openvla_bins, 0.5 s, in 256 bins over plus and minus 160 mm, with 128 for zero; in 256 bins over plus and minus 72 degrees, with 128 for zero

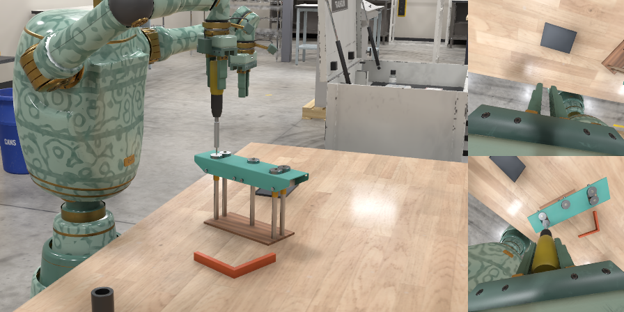R -43 -180 1698, -1 96 26, 57 22 -79, 34. L 28 -189 2049, -1 97 26, -34 24 -91, 15. Base. Camera 635, 1 -97 -26

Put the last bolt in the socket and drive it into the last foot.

128 130 129 128 128 128 56 128 128 128 128 128 128 34 128 128 128
